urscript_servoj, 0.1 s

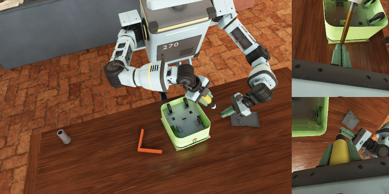R joints 115 27 -85 94 100 -67 36, 525 -6 1046, 8 49 -87, -52 77 38, 36. L joints 73 28 -46 79 94 -82 115, 540 88 904, -13 -73 -68, -98 18 0, 2. Torso joints 441. Base. Camera 1095 -323 1862, -64 5 -77, 23 97 -13
servoj([2.0108, 0.4761, -1.4852, 1.6465, 1.7436, -1.1665, 0.6299]) # right
rq_move(172) # right
servoj([1.2717, 0.4808, -0.7995, 1.3840, 1.6392, -1.4297, 2.0062]) # left
rq_move(251) # left
set_torso([0.441])
set_base([0.000, 0.000, 0.0000])

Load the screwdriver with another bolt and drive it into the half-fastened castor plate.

servoj([2.0082, 0.4747, -1.4876, 1.6483, 1.7388, -1.1612, 0.6329]) # right
rq_move(196) # right
servoj([1.2728, 0.4789, -0.7963, 1.3892, 1.6457, -1.4291, 2.0107]) # left
rq_move(255) # left
